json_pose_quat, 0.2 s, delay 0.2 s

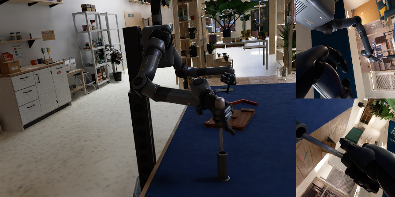R 248 -835 231, -35 -88 -31, 94 -34 -11, 0, tips 69 94 79, 23 31 74, 6 27 62, -12 25 61. L 480 -12 190, 28 -96 -6, 82 27 -50, 4, tips 17 -32 108, 25 -61 109, 6 -44 75, -13 -40 67. Base. Camera 112 -1692 576, -10 96 -25, 99 7 -11
{"right": {"position": [0.248, -0.835, 0.231], "rotation": [0.299, 0.645, 0.492, -0.503], "gripper": 0.000, "thumb": [0.069, 0.094, 0.079], "index": [0.023, 0.031, 0.074], "middle": [0.006, 0.027, 0.062], "ring": [-0.012, 0.025, 0.061]}, "left": {"position": [0.480, -0.012, 0.190], "rotation": [0.424, 0.268, 0.676, -0.539], "gripper": 0.004, "thumb": [0.017, -0.032, 0.108], "index": [0.025, -0.061, 0.109], "middle": [0.006, -0.044, 0.075], "ring": [-0.013, -0.040, 0.067]}, "base": [0.000, 0.000, 0.000]}

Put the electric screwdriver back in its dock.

{"right": {"position": [0.250, -0.832, 0.206], "rotation": [0.298, 0.646, 0.493, -0.501], "thumb": [0.067, 0.095, 0.079], "index": [0.023, 0.031, 0.068], "middle": [0.006, 0.031, 0.060], "ring": [-0.012, 0.028, 0.055]}, "left": {"position": [0.479, -0.011, 0.190], "middle": [0.006, -0.044, 0.074], "ring": [-0.013, -0.040, 0.066]}}
